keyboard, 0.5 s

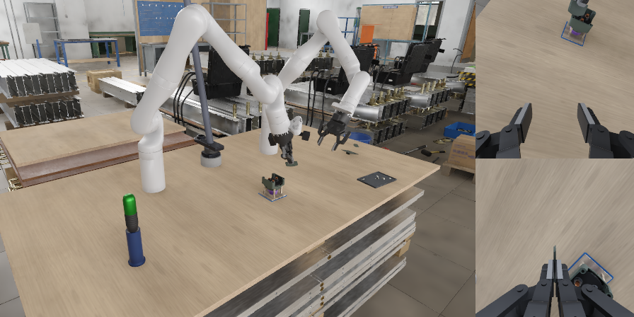R 206 491 1191, 33 90 28, -21 36 -91, 2. L 390 489 1348, -47 79 -40, -81 -19 56, 57. Camera 645, 0 38 92, 100 -1 0

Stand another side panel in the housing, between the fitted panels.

R> a39 f5 w7 k14 q24 j4 x2 L> d59 f2 w98 i12 q15 l1
